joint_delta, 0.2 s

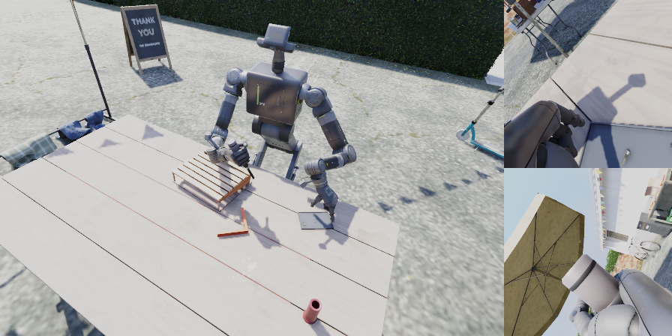R joints 36 4 -29 83 129 -43 15, 491 88 326, -42 75 51, 90 43 10, 0, tips 36 63 103, 20 36 71, 5 34 70, -9 30 67, -21 29 65. L joints 19 43 -13 108 9 -106 79, 438 434 47, 0 0 -100, -37 -93 0, 69, tips 15 11 123, 15 -104 124, 7 -43 74, -9 -40 66, -21 -39 60. Torso joints 269. Base. Camera 1292 431 948, -70 -29 -65, -42 90 5

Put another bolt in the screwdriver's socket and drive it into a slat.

R502502498502498501502500t498503498i501510484m500509488r498513485l500511481 L499500500500500500500482t500486500i500512501m500500500r500500500l500500500 B500500500
